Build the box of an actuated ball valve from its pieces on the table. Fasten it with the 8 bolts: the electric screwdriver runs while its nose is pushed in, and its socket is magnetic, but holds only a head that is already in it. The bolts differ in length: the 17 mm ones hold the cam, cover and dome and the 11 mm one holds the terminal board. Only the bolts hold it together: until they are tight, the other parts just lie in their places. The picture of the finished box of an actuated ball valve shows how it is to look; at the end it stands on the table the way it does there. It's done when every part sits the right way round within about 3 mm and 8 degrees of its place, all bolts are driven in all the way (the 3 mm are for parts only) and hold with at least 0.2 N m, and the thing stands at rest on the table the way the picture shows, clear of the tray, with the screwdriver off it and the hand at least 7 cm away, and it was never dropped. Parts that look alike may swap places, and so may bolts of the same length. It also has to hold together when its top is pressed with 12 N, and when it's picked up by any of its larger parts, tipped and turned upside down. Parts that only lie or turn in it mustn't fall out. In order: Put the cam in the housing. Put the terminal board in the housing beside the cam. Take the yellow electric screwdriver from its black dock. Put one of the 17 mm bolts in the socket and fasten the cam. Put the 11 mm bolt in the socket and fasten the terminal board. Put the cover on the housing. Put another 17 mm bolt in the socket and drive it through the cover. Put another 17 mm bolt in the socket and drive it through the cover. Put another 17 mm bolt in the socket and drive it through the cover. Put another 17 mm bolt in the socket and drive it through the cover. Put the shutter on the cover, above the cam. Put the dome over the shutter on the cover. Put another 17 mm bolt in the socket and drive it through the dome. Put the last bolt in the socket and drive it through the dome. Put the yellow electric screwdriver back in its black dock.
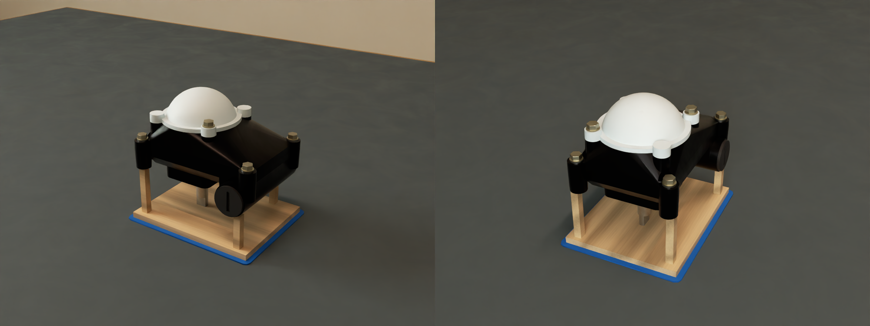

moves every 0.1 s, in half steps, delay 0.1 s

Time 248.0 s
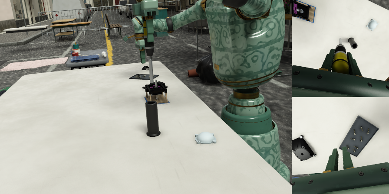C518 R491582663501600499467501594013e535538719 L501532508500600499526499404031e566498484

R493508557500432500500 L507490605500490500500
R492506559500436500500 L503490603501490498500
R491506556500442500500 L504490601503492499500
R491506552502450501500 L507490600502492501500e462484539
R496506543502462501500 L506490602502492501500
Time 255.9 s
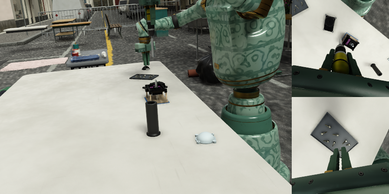C518 R496589677500600500590500543008e546534729 L505525593500600500547500412031e538479530

R509506491500582500500
R508508493500578500500
R505508494500570500500e498506499
R505508496500558500500
R502510496500544500500
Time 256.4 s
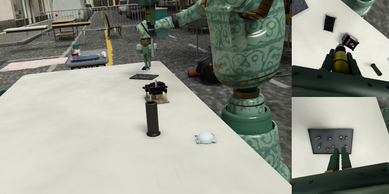C518 R498591674500600500596500473008e545534729 L505525593500600500547500412031e538479530

R501510498500526500500
R502512501500510500500
R502508501
hold
hold
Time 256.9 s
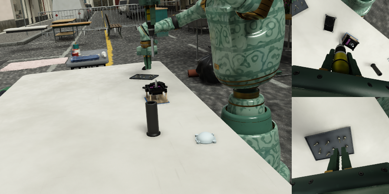C518 R498594674500600500590500457008e545535729 L505525593500600500547500412031e538479530

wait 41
R500496496500506500500
R499494493500512500503
R497492487500520500500
R496490482500532500500
R496490478500546500500
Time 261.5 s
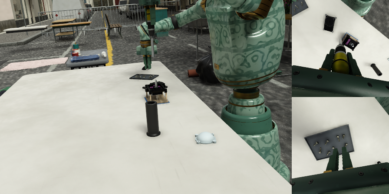C518 R497593673500600500586500449011e544535728 L505525593500600500547500412031e538479530

R497490476500558500500
R495494479499556502500
R497502485499546502504
R498508490500532500500
R499512497500516500500
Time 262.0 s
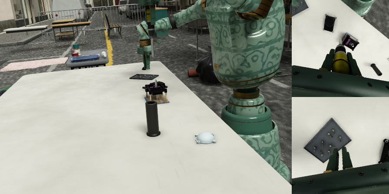C518 R496592667499600500553500415011e540534725 L505525593500600500547500412031e538479530

R502508501
R503502499500500500504
hold
hold
hold
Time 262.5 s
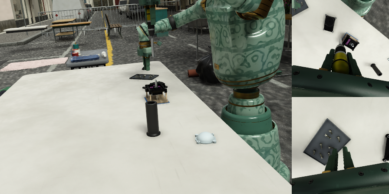C518 R496594667500600500547500412015e540535724 L505525593500600500547500412031e538479530

hold
R502500501500500500503
hold
R502498501500500500494
hold
hold
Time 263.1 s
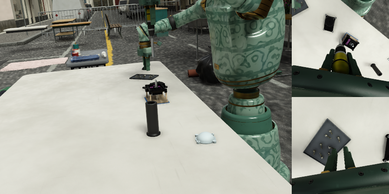C518 R496594667500600500547500412012e540535724 L505525593500600500547500412031e538479530

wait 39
R500500500
R502506501
R505514503
R508528506499504502500
R511540510499506502500
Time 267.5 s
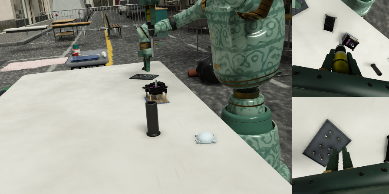C518 R496596667500600500547500412012e540536724 L505525593500600500547500412031e538479530

R508540506500504500500
R504530502
R503520499
R503510499
R503506499
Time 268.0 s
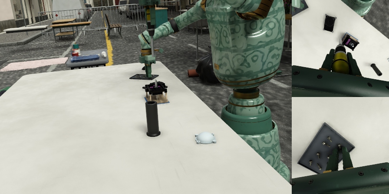C518 R497605668500600500544500410012e542539725 L505525593500600500547500412031e538479530

hold
R500502500
R500502500500500500488
hold
hold
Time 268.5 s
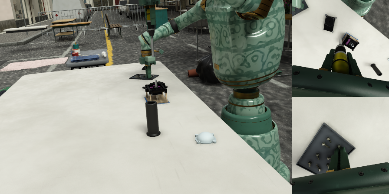C518 R497606668500600500544500410003e542540724 L505525593500600500547500412031e538479530

hold
hold
hold
hold
hold
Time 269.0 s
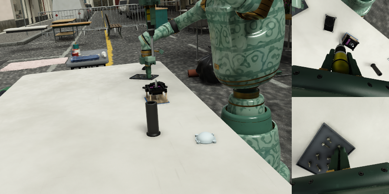C518 R497606668500600500544500410003e542540724 L505525593500600500547500412031e538479530

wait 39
R500494500
R500488500
R500480500
R501472498498504499500
R501466494491512495500
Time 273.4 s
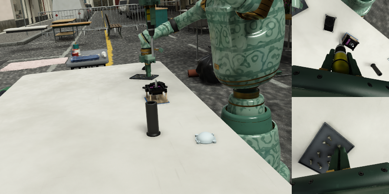C518 R497603668500600500544500410003e542539725 L505525593500600500547500412031e538479530

R502462483480522490500
R502460465472532484500
R500458451466540478500
R502462440464544473500
R504464435465542471500
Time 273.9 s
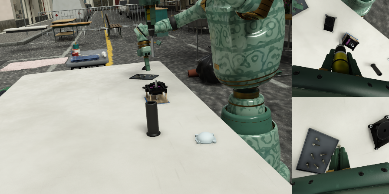C518 R497592659510596476515474405003e542536726 L505525593500600500547500412031e538479530

R505466433467540467500
R504468435468540466500
R502468434470538462500
R502468434472536459500
R502468434474532458500
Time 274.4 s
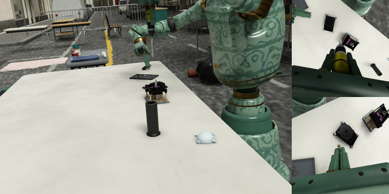C518 R498583641525578443467451419003e539538722 L505525593500600500547500412031e538479530

R504470435474530458500
R504470435474528455500
R504470435475524451500
R502472434476522450500
R502474431476520450500
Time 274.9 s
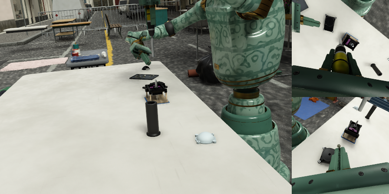C518 R499575623535548420428459444003e535543715 L505525593500600500547500412031e538479530

R505474433479516449500e496546455
R506476436481512450500e506560449
R510484440482510452500e514564446
R515488445483506458500e517558450
R517492450487504469500e517546455
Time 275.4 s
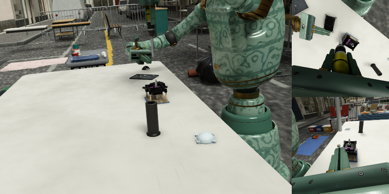C518 R500570605539514409409490459003e535556702 L505525593500600500547500412031e538479530

R515496458491502482500e515534463
R512496468
R509498478499500497500e507516481
R506500488
R505502494e506512492
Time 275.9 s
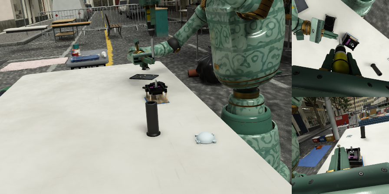C518 R503569596540504408408500460003e538564693 L505525593500600500547500412031e538479530

R504500497
hold
hold
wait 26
L501498503
L499498506
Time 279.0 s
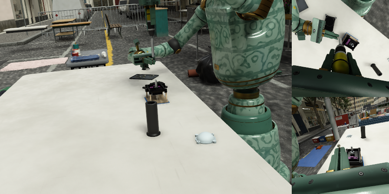C518 R504569595540504408408500460003e538566691 L505525593500600500547500412031e538479530

L497498510
L497500510
L498502508
L500502504
L500502500
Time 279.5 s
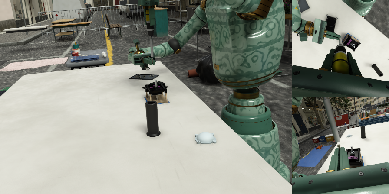C518 R504569595540504408408500460003e538566691 L504526595500600500547500412031e537480532

L502504501
L502504501
L502502501
L502500501
L503500499
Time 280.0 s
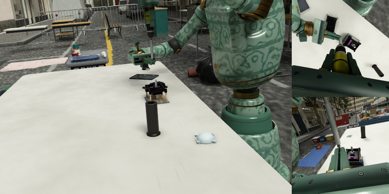C518 R504569595540504408408500460003e538566691 L504528596500600500547500412031e537481532

L503500499
hold
L502498501
hold
L501498503
hold
L501498503
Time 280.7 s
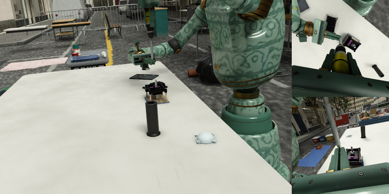C518 R504569595540504408408500460003e538566691 L504528596500600500547500412031e537481532

L500498504
R502498501502500501500
R502498501504500502500 L502498501502500501500
R502498501505500503500 L500498500502502501500
R502498501507500504500 L500498500502508501500
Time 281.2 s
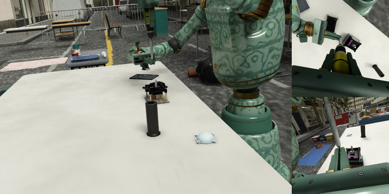C518 R504569596540506408408500460003e538565692 L504528596500600500547500412031e537481533

R501498503507500504500 L502500501502520501500
R502498501507500504500 L503500499502538501500
R503498499505500503500 L504500497500554500500
L503500499500564500500
L502500501500568500500
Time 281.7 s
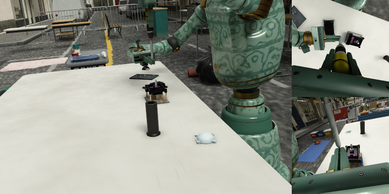C518 R504569596539514409408500460003e537563694 L504528596500600500514500401031e536484532

L500498500500570500500
L500498500500572500500e489536503
L502498501500572500500
L501500503500570500500
R503500499 L501502503502570501500
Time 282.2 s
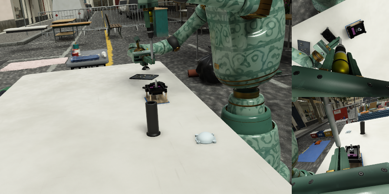C518 R504569596539513409408500460002e537563693 L504528596500600500449500414031e533492533

L499500502502558501500
hold
L502496501501494503500e503488495
L502496501501464503500
L501496498502446501500
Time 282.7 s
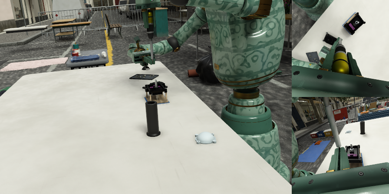C518 R504569596539513409408500461002e537563694 L504529596501600500429500430031e532495534

L502496501502440501500
L504498502499440502500
L502496501499446502500
L500496500502460501500e504490497
L500496500502480501500
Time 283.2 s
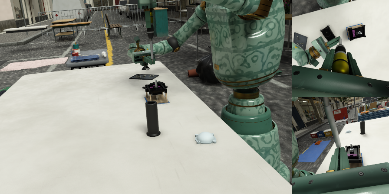C518 R504569596539513409408500460002e537564694 L504529596500600500474500403031e534487532

hold
hold
hold
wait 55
R502498501500500500514
R503500499502500501510
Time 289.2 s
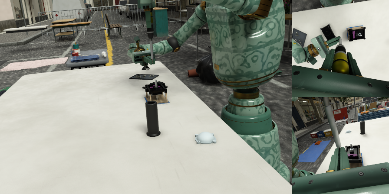C518 R504569596539513409408500460003e537563694 L504529596500600500479500402031e534487532

hold
R500498500 L503498499
hold
R501498503 L503498499
R499500506 L504498497
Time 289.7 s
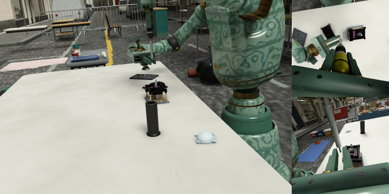C518 R504569596539514409408500460013e537563694 L504529596500600500479500402031e534487532

R497500510 L505498496
R495498513 L505496494
R493496519 L506496488500498500500
R493494523 L510496480
R492496529502498510500 L511498465500496500500
